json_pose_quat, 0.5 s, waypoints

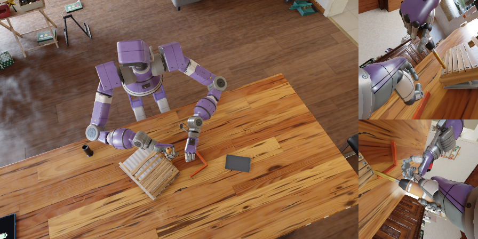R 593 -6 978, 92 15 -36, -18 98 -5, 0, tips 66 96 78, 21 32 75, 5 28 62, -11 27 52. L 556 84 866, 39 -22 -89, -77 45 -45, 2, tips 18 -34 106, 18 -60 107, 7 -43 74, -10 -40 66. Base. Camera 1224 -98 2397, -52 12 -84, 34 94 -7
{"right": {"position": [0.593, -0.006, 0.978], "rotation": [0.565, -0.090, 0.819, 0.032], "gripper": 0.000, "thumb": [0.066, 0.096, 0.078], "index": [0.021, 0.032, 0.075], "middle": [0.005, 0.028, 0.062], "ring": [-0.011, 0.027, 0.052]}, "left": {"position": [0.556, 0.084, 0.866], "rotation": [0.118, -0.486, 0.843, -0.200], "gripper": 0.002, "thumb": [0.018, -0.034, 0.106], "index": [0.018, -0.060, 0.107], "middle": [0.007, -0.043, 0.074], "ring": [-0.010, -0.040, 0.066]}, "base": [0.000, 0.000, 0.000]}

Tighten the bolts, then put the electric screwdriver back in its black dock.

{"right": {"position": [0.600, -0.002, 0.968], "rotation": [0.565, -0.090, 0.820, 0.030], "thumb": [0.064, 0.095, 0.080], "index": [0.021, 0.031, 0.069], "middle": [0.006, 0.030, 0.059], "ring": [-0.011, 0.030, 0.050]}, "left": {"position": [0.556, 0.085, 0.866], "gripper": 0.003, "middle": [0.006, -0.043, 0.074], "ring": [-0.010, -0.040, 0.065]}}
